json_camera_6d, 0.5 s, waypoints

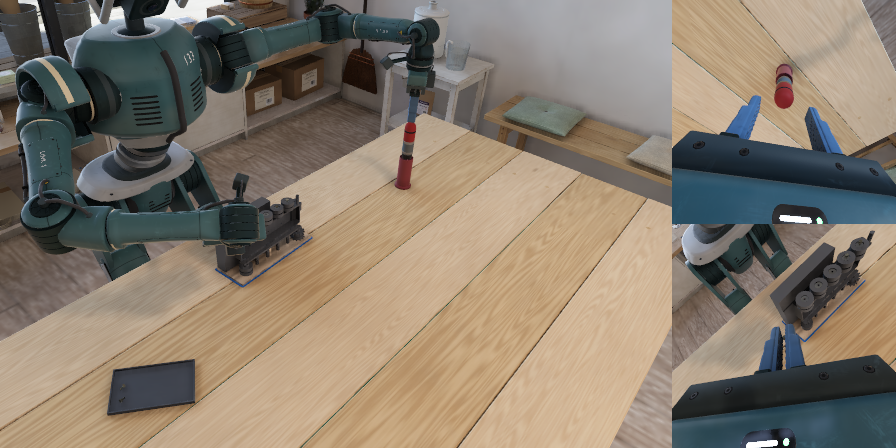R -213 21 1085, -27 10 96, 95 -10 28, 6. L 203 -298 1454, -5 81 59, 15 -58 80, 60. Base. Camera 850, 4 -80 -60
{"right": {"position": [-0.213, 0.021, 1.085], "rotation": [-0.121, -0.990, 0.065, 0.954, -0.098, 0.283], "gripper": 0.006}, "left": {"position": [0.203, -0.298, 1.454], "rotation": [-0.987, -0.129, 0.091, 0.149, -0.579, 0.802], "gripper": 0.060}, "base": [0.000, 0.000, 0.000]}

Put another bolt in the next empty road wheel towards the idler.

{"right": {"position": [-0.164, -0.050, 1.168], "rotation": [-0.061, -0.953, -0.298, 0.947, -0.150, 0.286], "gripper": 0.000}, "left": {"position": [0.203, -0.298, 1.454], "rotation": [-0.987, -0.129, 0.091, 0.150, -0.578, 0.802], "gripper": 0.060}, "base": [0.000, 0.000, 0.000]}
